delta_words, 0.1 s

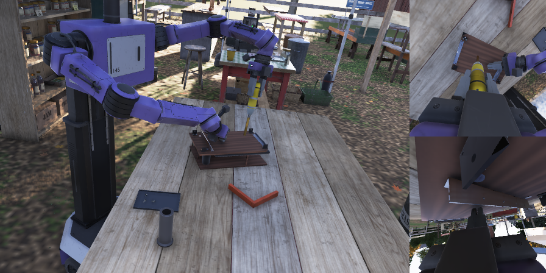R 136 593 1191, 38 67 64, -86 0 51, 2. L 246 391 1222, -8 98 -18, -87 -16 -47, 34. Base. Camera 685, 4 45 89, 100 -10 0

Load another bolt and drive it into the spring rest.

R down 1 tipaway 0 open 2 L left 43 up 4 away 37 tipnear 6 tipleft 4 close 33 B500500500
